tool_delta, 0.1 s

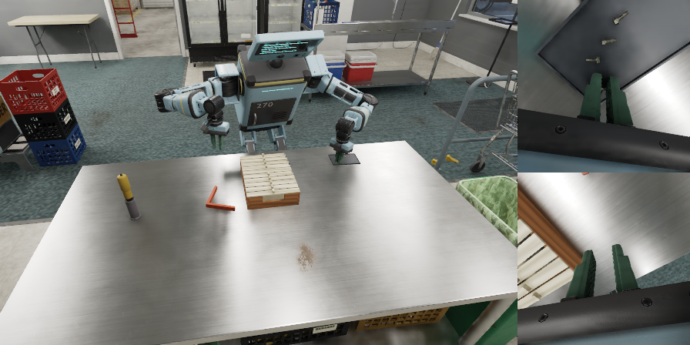R -194 741 1202, -1 100 -1, -97 -1 24, 22. L 425 906 1326, 0 100 0, 66 1 -75, 8. Base. Camera 1681, 0 60 80, 100 0 0

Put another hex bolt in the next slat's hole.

R500500500 L500500500500500500492 B500500500
